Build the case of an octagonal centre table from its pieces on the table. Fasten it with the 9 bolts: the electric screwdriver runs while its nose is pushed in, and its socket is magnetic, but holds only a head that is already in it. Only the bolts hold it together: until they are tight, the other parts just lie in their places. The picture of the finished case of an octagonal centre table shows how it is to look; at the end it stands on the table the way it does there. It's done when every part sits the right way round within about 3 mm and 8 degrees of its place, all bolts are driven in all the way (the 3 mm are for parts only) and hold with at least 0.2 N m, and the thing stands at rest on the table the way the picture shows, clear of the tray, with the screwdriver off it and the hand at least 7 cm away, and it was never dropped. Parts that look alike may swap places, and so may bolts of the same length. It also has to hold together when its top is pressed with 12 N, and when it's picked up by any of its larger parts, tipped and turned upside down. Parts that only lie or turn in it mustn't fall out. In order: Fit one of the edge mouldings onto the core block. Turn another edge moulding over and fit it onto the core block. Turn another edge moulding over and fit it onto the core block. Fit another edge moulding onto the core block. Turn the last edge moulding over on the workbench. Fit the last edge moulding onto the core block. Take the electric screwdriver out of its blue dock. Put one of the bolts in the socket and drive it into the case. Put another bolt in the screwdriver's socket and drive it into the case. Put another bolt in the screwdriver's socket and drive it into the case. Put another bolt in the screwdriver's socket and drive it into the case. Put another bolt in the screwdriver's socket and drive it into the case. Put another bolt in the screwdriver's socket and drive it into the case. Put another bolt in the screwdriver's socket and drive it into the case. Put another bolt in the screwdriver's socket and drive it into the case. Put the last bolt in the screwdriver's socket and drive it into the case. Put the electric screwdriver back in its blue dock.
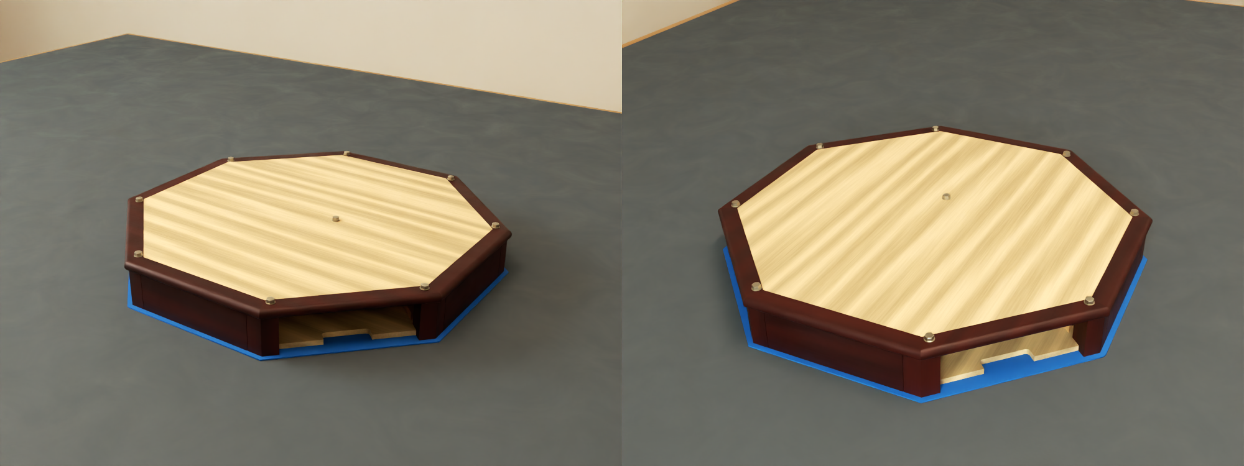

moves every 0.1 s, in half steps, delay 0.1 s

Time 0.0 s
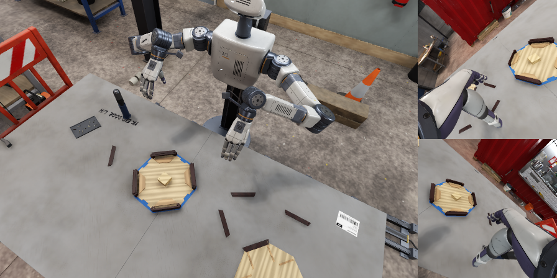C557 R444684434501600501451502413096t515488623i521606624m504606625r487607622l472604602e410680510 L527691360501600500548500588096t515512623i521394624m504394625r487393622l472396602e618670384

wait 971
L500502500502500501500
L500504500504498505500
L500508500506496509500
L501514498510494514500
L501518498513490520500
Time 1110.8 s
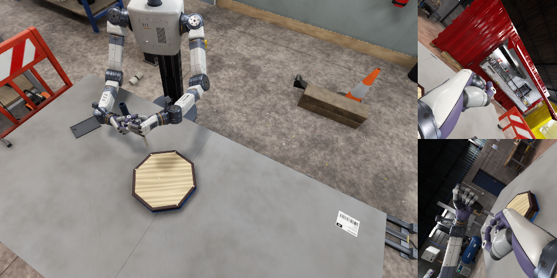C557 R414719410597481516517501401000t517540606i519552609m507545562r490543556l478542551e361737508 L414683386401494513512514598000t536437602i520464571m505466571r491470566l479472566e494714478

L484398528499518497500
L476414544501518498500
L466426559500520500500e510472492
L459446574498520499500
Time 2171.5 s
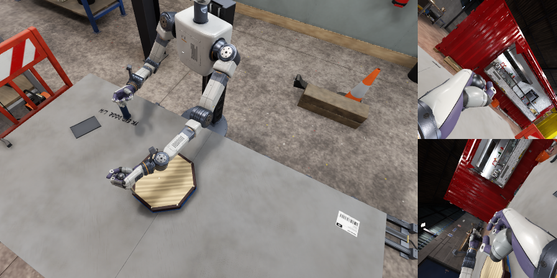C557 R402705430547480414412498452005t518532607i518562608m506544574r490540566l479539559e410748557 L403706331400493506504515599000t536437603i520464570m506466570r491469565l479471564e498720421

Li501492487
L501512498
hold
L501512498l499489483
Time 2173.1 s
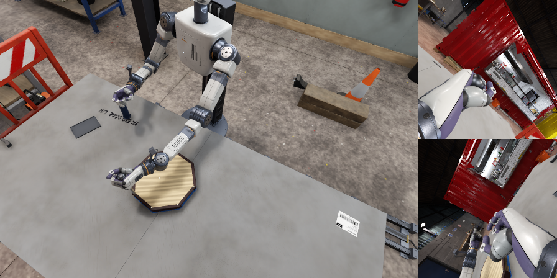C557 R402705430547480414412498452005t518532607i518562608m506544574r490540566l479539559e410748557 L403706331400493505504515599000t536437603i520464570m506466570r491469565l479471564e497719421

hold
L501514498
hold
hold
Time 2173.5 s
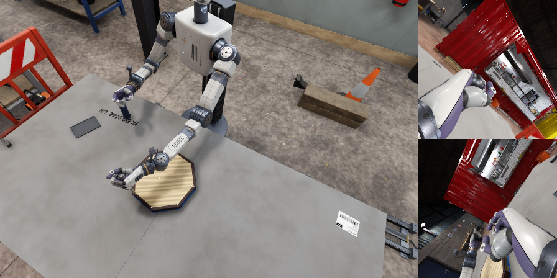C557 R402705430547480414412498452005t518532607i518562608m506544574r490540566l479539559e410748557 L403707331400493505504515599000t536437603i520464570m506466570r491469565l479471564e497719421

hold
hold
hold
L502512501
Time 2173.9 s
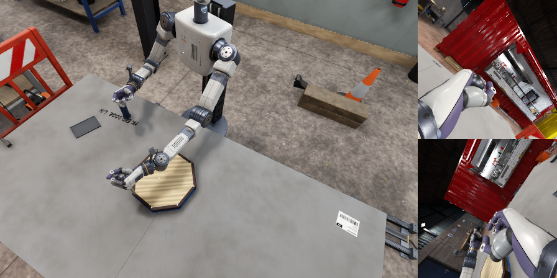C557 R402705430547480414412498452005t518532607i518562608m506544574r490540566l479539559e410748557 L403707331400493505504515599000t536437603i520464570m506466570r491469565l479471564e497719421

Lm499488490
hold
hold
L501512498r498489489
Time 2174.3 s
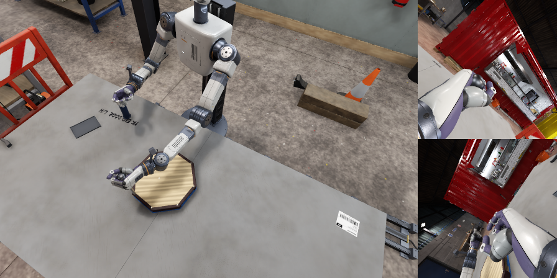C557 R402705430547480414412498452005t518532607i518562608m506544574r490540566l479539559e410748557 L403707331400493505504515599000t536437603i520464570m505466570r491469565l479471564e497719421

hold
hold
hold
Lm500488489
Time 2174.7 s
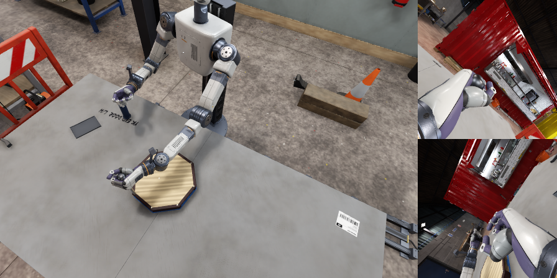C557 R402705430547480414412498452005t518532607i518562608m506544574r490540566l479539559e410748557 L403707331400493505504515599000t536437603i520464570m505466570r491469565l478471564e497719421

hold
hold
hold
Lr499489489
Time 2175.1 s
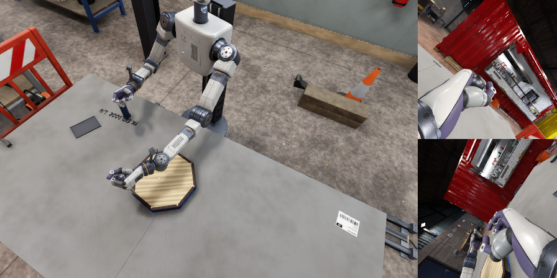C557 R402705430547480414412498452005t518532607i518562608m506544574r490540566l479539559e410748557 L403707331400493505504515599000t536437603i520464570m505466570r491470565l479471564e497719421

hold
hold
hold
hold
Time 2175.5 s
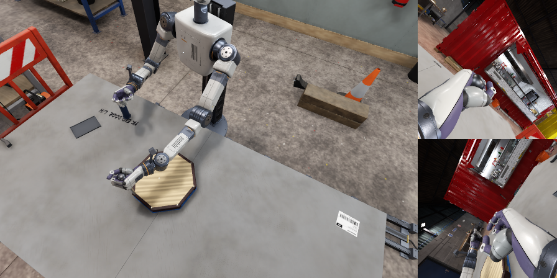C557 R402705430547480414412498452005t518532607i518562608m506544574r490540566l479539559e410748557 L403707331400493505504515599000t536437603i520464570m505466570r491469565l479471564e497719421

hold
hold
hold
hold
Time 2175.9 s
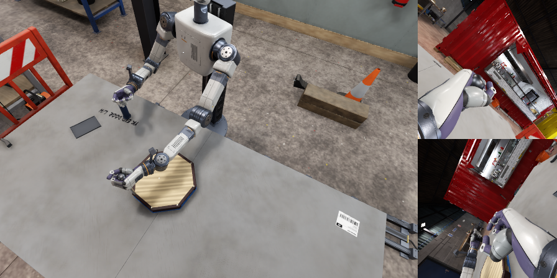C557 R402705430547480414412498452005t518532607i518562608m506544574r490540566l479539559e410748557 L403707331400493505504515599000t536437603i520464570m505466570r491469565l479471564e497719421

hold
hold
hold
hold
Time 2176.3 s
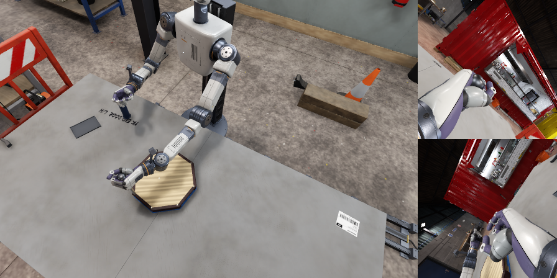C557 R402705430547480414412498452005t518532607i518562608m506544574r490540566l479539559e410748557 L403707331400493505504515599000t536437603i520464570m505466570r491469565l479471564e497719421

hold
hold
Lr499489490
hold
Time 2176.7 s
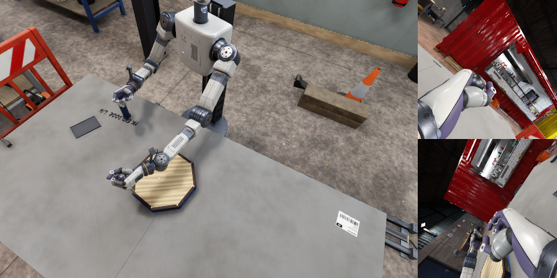C557 R402705430547480414412498452005t518532607i518562608m506544574r490540566l479539560e410748557 L403707331400493505504515599000t536437603i520464570m505466570r491469565l479471564e497719421

Ll500488483
hold
hold
hold
hold
hold
hold
hold
hold
Li500492486
hold
Ll499489483
hold
hold
hold
Li501492486
hold
hold
hold
hold
Lr498489489
hold
hold
hold
Lr499489489
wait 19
Lr499489490
hold
hold
Ll500488483
hold
hold
hold
hold
hold
hold
hold
Ll499489483
hold
hold
hold
hold
hold
hold
hold
hold
hold
hold
Lr498489489
hold
hold
hold
hold
Lr499489489
hold
hold
hold
hold
hold
hold
hold
hold
hold
Li501492486
hold
hold
hold
hold
Lm500488489
hold
Lr499489490
hold
hold
hold
Ll500488483
hold
hold
hold
hold
hold
hold
hold
Ll499488483
hold
hold
hold
hold
hold
Lm500488490
hold
hold
Lr498489489l499489484
hold
hold
Lm499488489
hold
hold
hold
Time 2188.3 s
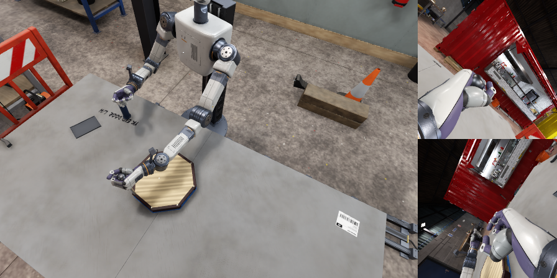C557 R402705430547480414412498452005t518532607i518562608m506544574r490540566l479539559e410748557 L403707331400493505504515599000t536437603i520464570m505466570r491469565l479471564e497719421

Lr499489489
hold
hold
hold
hold
hold
hold
hold
hold
Lm500488489
hold
hold
hold
hold
hold
hold
hold
hold
hold
hold
hold
Lr499489490
Ll500488483
hold
hold
hold
hold
hold
hold
hold
Ll499489483
hold
hold
hold
hold
hold
hold
hold
hold
hold
hold
Lm500488490
hold
hold
hold
hold
Li500492486r498489489
hold
hold
hold
Lr499489489
Li501492486
Ll499488484
hold
Lm499488489
hold
hold
hold
Lm500488489
hold
hold
hold
hold
hold
hold
hold
hold
hold
hold
hold
hold
hold
Ll500488483
hold
hold
hold
hold
Lr499489490
hold
hold
Ll499489483
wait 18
Lr498489489
hold
hold
hold
hold
Lr499489489
hold
hold
hold
hold
Li501492486
hold
hold
hold
hold
hold
hold
hold
hold
hold
hold
hold
Lr499489490
hold
Lm500488490
hold
hold
hold
hold
Ll500488484
hold
hold
Lm500488489
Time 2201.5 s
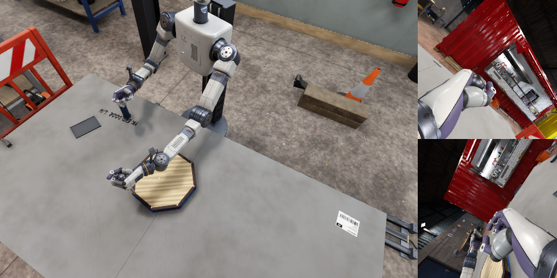C557 R402705430547480414412498452005t518532607i518562608m506544574r490540566l479539559e410748557 L403707331400493506504515599000t536437603i520464570m506465570r491469565l479471564e497719421

hold
hold
hold
Ll499489484
hold
hold
hold
Lm499488489
hold
Lr498489489
hold
hold
hold
hold
Lr499489489
hold
hold
Lm500488489
hold
hold
hold
hold
hold
hold
hold
hold
hold
hold
Ll499489483
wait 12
Ll500488483
Lr499489490
hold
hold
hold
hold
hold
hold
Lm500488490
hold
hold
hold
hold
Ll499488484
hold
hold
hold
hold
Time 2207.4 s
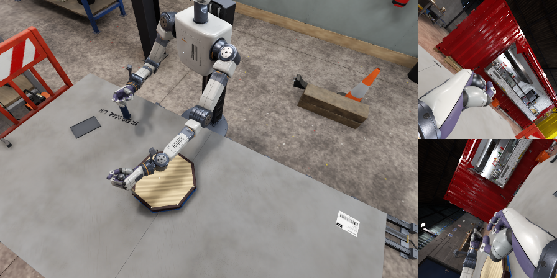C557 R402705430547480414412498452005t518532607i518562608m506544574r490540566l479539559e410748557 L403707331400493505504515599000t536437603i520464570m505466570r491469565l478471564e497719421

hold
Lm499488489
hold
hold
hold
hold
Lr498489489l499489483
hold
Lm500488489
hold
Lr499489489
hold
hold
hold
hold
hold
Li500492486
hold
hold
hold
hold
Li501492486
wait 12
Ll500488483
hold
hold
hold
hold
hold
hold
hold
hold
Lr499489490
hold
hold
hold
Ll499489483
hold
hold
hold
hold
hold
hold
hold
hold
hold
Lr499489489
hold
hold
hold
hold
hold
hold
hold
hold
hold
hold
hold
L502504501
L500492500
L501476498
L501456498r498489490
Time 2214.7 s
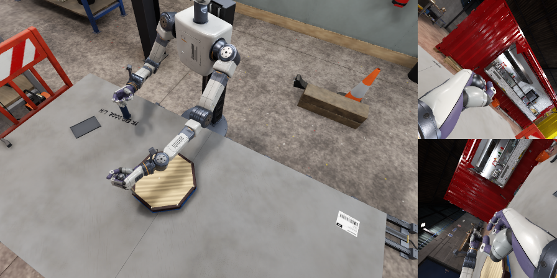C557 R402705430547480414412498452005t518532607i518562608m506544574r490540566l479539559e410748557 L403706331400493505504515599000t536437603i520464570m505466570r491469565l478471564e497720421

L501438503
L502448504i501492486
L502466501e523492484
R500502500
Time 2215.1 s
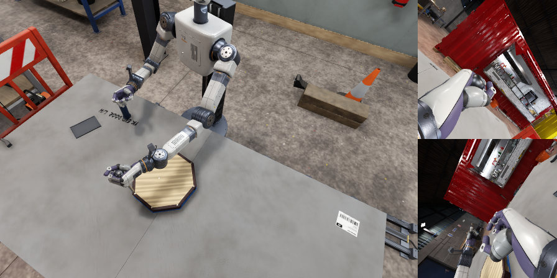C557 R402705430547480414412498452005t518532607i518562608m506544574r490540566l479539560e410748557 L403697331400492505504515599000t536437603i520464570m505466570r491469565l478471564e501718419

L500494500
hold
hold
Lr499489489l500488484
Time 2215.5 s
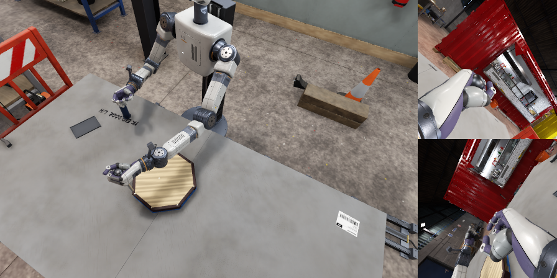C557 R402705430547480414412498452005t518532607i518562608m506544574r490540566l479539560e410749557 L403696331400492505504515599000t536437603i520464570m505466570r491469565l478471564e502718417

hold
L500500500
hold
B500499501
B502493504
B504482508
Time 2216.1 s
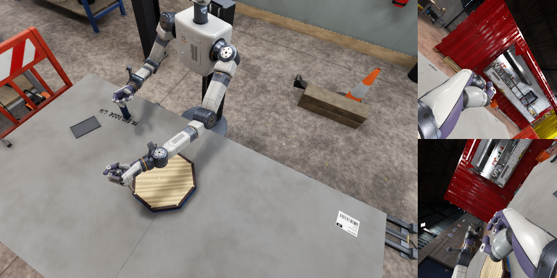C557 R402705430548480414412498452005t518532607i518562608m506544574r490540566l479539560e410749557 L403696331400492505504514599000t536437603i520464570m505466570r491469565l479471564e502718418

B507470514
B510460519
Ll499489484 B511451523
B512443526
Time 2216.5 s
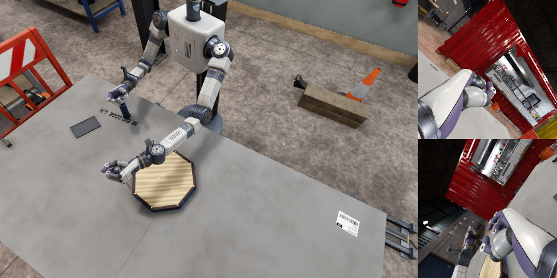C557 R394705432551480417415498448005t518532607i518562608m506544574r490540566l479539560e399749559 L400696334400492501500514599000t536437603i520464570m505466570r491469565l479471564e497718423

B512438529
B511436531
B510434531
B508434531
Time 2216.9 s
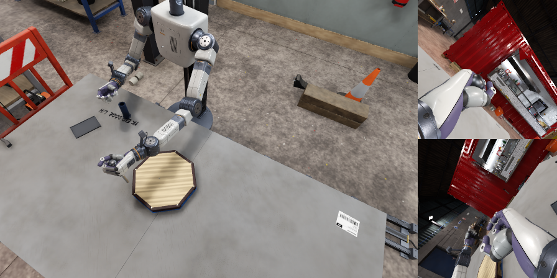C557 R380705438558480421419498441005t518532607i518562608m506544574r490540566l479539560e375749564 L395696340401492492491515599000t536437603i520464570m505466570r491469565l478471564e483718437

B506438529
B505443527
B503451523
B501459519
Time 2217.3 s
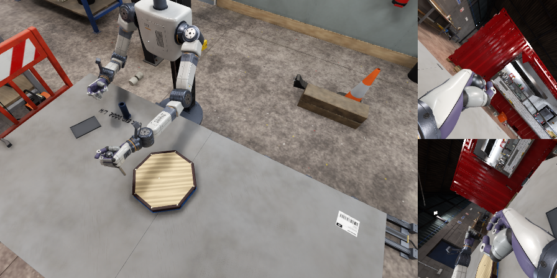C557 R367705443565480427425498434005t518532607i518562608m506544574r490540566l479539560e351749569 L390696347402492484483515597000t536437603i520464570m505466570r491469565l478471564e470718451

Lm500488490 B500470514
B500480509
hold
hold
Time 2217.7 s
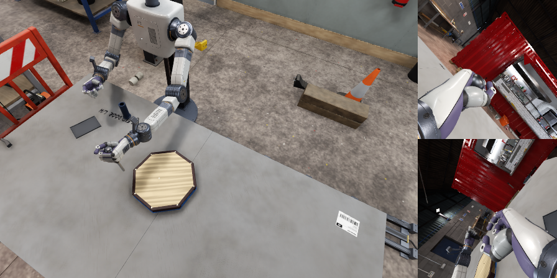C557 R362705447568480429427498431005t518532607i518562608m506544574r490540566l479539560e338749571 L388695351402492480479515597000t536437603i520464570m506466570r491469565l478471564e463718459

hold
Lr499489490
hold
hold
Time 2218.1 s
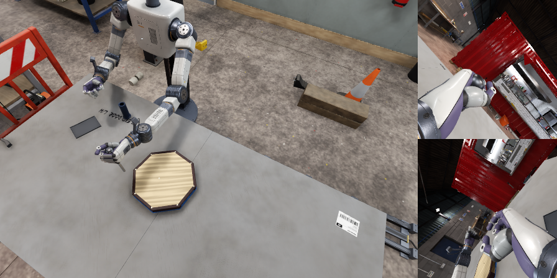C557 R363705446568480429427498431005t518532607i518562608m506544574r490540566l479539560e338749571 L389696351402492480479514597000t536437603i520464570m506466570r491469565l478471564e463718459

hold
hold
hold
Lm500488489
hold
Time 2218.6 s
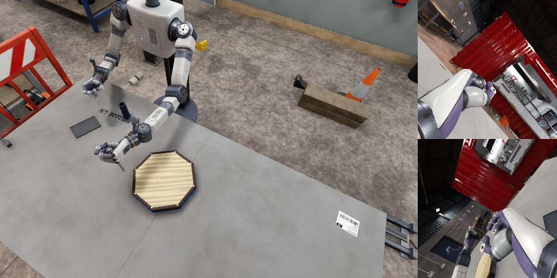C557 R362705446568480429427498431005t518532607i518562608m506544574r490540566l479539560e338749571 L388696351402492480479514597000t536437603i520464570m506466570r491469565l478471564e463718460

hold
hold
hold
hold
Ll500488483
hold
hold
hold
hold
hold
Lr499489489
hold
hold
hold
Ll499488484
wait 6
Lm499488490
hold
hold
hold
Lm500488489
hold
hold
hold
Ll499489483
hold
hold
hold
hold
Lr498489490
L499496502
L499480504501504498500
L502460508501508498500
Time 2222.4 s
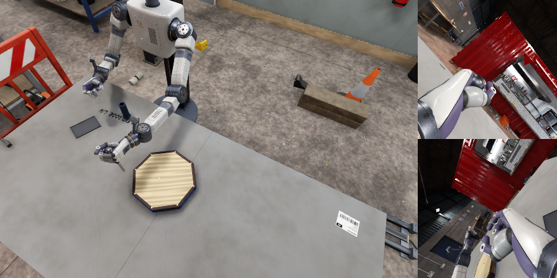C557 R362705446567480429427498431005t518532607i518562608m506544574r490540566l479539560e338749571 L388696351402492480479515597000t536437603i520464570m505466570r491469565l478471564e463718460

L501432513498512499500
L498414521498516499500
L494408539499520497500
L490418558501524498500r499489490
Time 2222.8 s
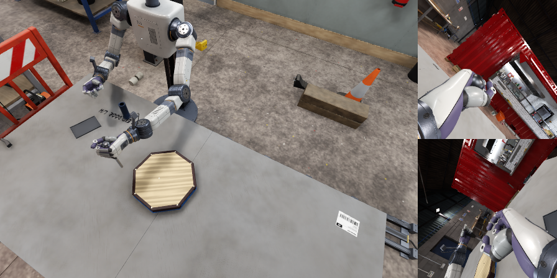C557 R362705446568480429427498431005t518532607i518562608m506544574r490540566l479539560e338749571 L388685354401491487486515598000t536437603i520464570m505466570r491469565l478471564e468714456

L488448581501524498500
L485474596500524500500e561514509
L483496606499522497500
L484502609498522499500
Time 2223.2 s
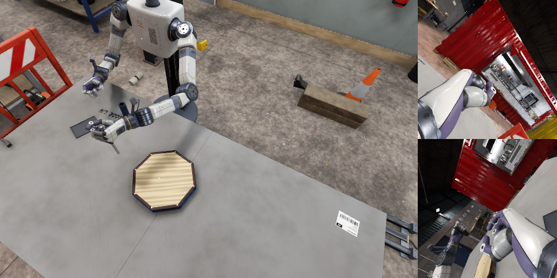C557 R362705446568480429427498431005t518532607i518562608m506544574r490540566l479539560e338749571 L386673369400492502501514599000t536437603i520464570m505466570r491469565l478471564e479712455

L484500609498522499500
L482500608500522500500
L482498608500522500500e537512517
L483496606498522499500
